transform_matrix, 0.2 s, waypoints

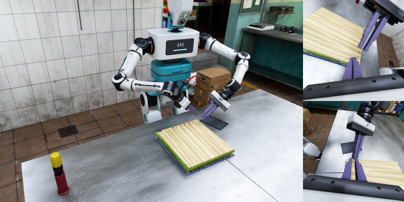R 483 -61 886, 0 71 -71, 100 -1 0, 12. L 490 -12 841, -8 -69 -72, -81 -38 45, 2. Base. Camera 1407 -735 1555, -81 35 -47, 39 92 2
right matrix: 0.007 1.000 0.003 0.483 0.707 -0.007 0.707 -0.061 0.707 -0.003 -0.707 0.886; gripper: 0.012
left matrix: 0.579 -0.811 -0.082 0.490 -0.623 -0.376 -0.685 -0.012 0.525 0.448 -0.723 0.841; gripper: 0.002
base: 0.000 0.000 0.000

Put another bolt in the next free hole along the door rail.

right matrix: 0.007 1.000 0.003 0.484 0.707 -0.007 0.707 -0.061 0.707 -0.003 -0.707 0.886
left matrix: 0.356 -0.933 -0.046 0.488 -0.665 -0.218 -0.714 -0.025 0.656 0.285 -0.698 0.846; gripper: 0.004
